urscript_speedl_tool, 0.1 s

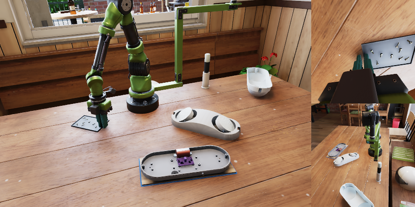R -264 540 798, -1 100 0, -93 -1 37, 10. Camera 556, -2 49 87, 100 5 0

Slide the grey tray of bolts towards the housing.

speedl(in_tool([0.020, -0.123, 0.003, 0.00, 0.00, 0.00]), a=5)
rq_move(229)
